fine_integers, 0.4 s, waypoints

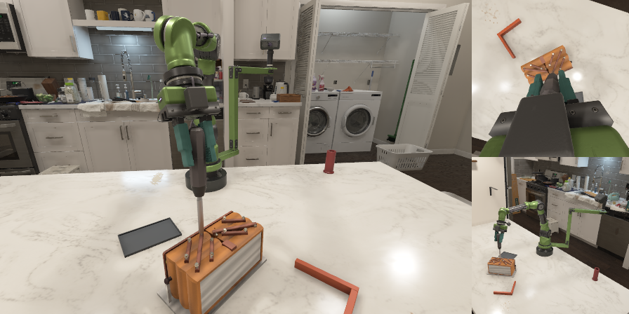R 342 -338 281, 33 -11 -94, -31 -95 0, 33. Camera 634 -599 417, -59 74 -33, 78 62 0
34204,-33816,28144,29961,-4776,5400,3301

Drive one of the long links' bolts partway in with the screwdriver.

34253,-33739,27739,30023,-4797,5304,2301
